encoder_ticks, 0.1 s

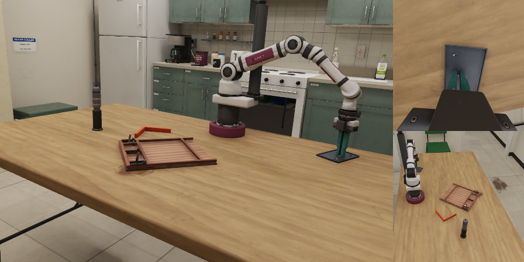R joints -89 59 72 -15 58 97, 10 506 17, 1 0 -100, -39 -92 0, 6. Camera 1334 661 406, -82 -51 -26, -54 84 5
1034,2718,2862,1873,2706,3148,6

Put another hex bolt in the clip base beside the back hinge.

1037,2703,2874,1872,2709,3029,0
